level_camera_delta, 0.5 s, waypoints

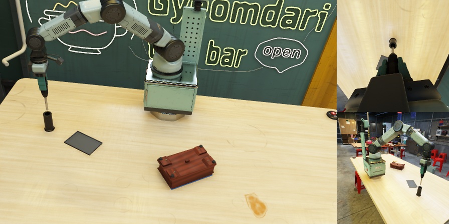R -466 903 1292, 1 100 -1, -11 1 99, 29. Camera 1917, 6 61 79, 100 -9 0

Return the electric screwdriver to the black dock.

R495578501500501501471
